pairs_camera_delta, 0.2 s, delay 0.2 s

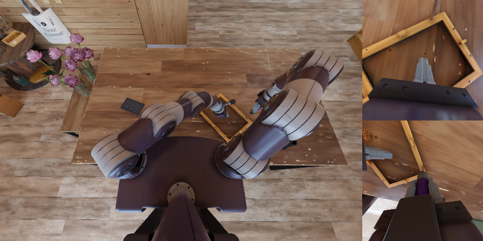R 449 -78 837, 0 37 93, 86 -47 19, 31. L 304 -35 960, 58 30 76, 0 93 -37, 0. Base. Head 0 68. Camera 920, 0 -38 -93

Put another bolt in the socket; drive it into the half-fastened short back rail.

R: position x=+1 y=-2 z=-5 rotation rx=+0.0 ry=-0.2 rz=+0.1 grip=-31 | L: position x=+0 y=+1 z=+2 rotation rx=-0.1 ry=-0.2 rz=+0.1 grip=+1 | base forward=+0 left=+0 turn_left=+0.0
